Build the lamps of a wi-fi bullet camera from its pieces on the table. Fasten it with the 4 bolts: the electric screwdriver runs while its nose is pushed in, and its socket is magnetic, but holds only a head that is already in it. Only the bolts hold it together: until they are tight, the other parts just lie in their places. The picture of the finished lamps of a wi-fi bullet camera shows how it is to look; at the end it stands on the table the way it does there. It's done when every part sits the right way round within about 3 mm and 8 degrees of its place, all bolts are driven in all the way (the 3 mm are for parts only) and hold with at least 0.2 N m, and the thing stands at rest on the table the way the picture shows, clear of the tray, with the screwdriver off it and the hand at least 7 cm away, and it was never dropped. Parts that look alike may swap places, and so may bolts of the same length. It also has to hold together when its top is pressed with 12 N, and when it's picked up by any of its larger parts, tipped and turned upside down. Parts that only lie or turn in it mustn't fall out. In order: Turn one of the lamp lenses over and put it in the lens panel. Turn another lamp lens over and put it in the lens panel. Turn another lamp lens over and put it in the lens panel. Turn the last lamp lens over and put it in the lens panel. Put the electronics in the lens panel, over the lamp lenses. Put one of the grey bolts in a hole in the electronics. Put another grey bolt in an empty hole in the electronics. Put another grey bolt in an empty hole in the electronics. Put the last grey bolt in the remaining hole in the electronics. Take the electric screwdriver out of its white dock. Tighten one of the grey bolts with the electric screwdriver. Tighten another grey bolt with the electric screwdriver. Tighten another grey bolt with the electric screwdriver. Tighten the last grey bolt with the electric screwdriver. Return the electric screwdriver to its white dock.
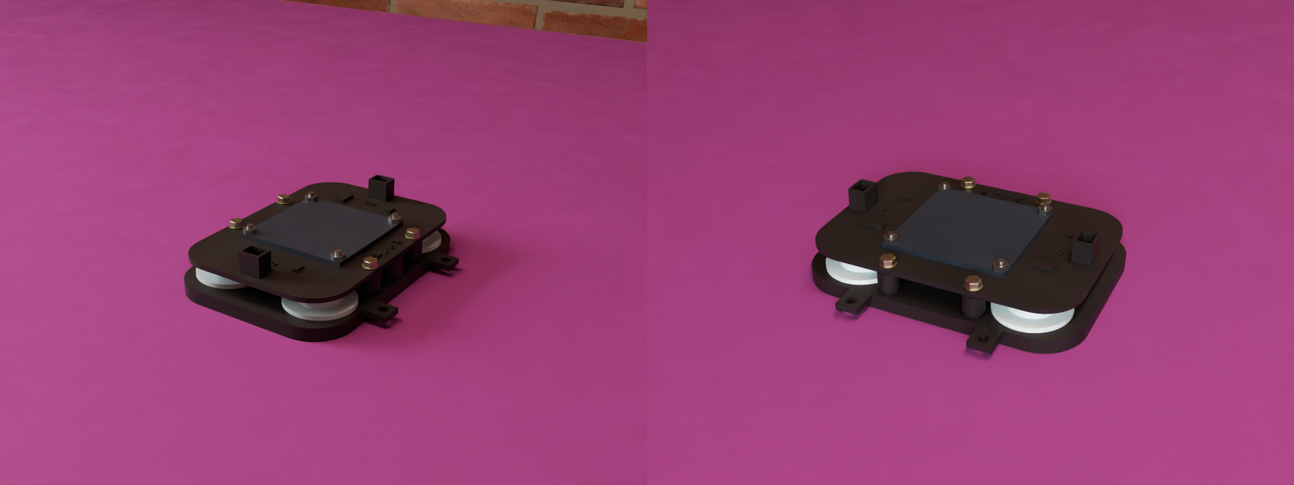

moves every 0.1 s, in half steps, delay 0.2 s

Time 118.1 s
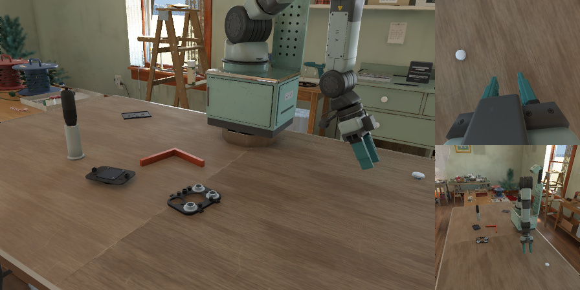C521 R610592447546583468443500418043e570463469

R605502527491470484500
R607502528492470483500
R596512525496474485500
R576526519496478488500
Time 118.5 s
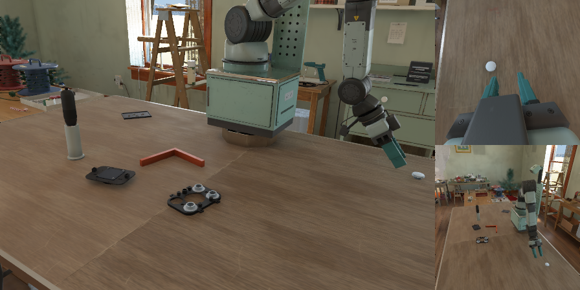C521 R630593452560575474460500408043e576469469

R554532512497484491500
R528526504
R512516501499496497500
R503506499
